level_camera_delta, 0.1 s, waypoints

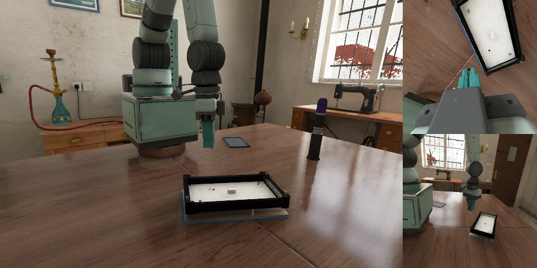R 24 176 552, 6 100 0, -16 1 -99, 6. Camera 307, 0 27 96, 100 -2 0

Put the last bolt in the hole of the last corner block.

R478509476500469489497
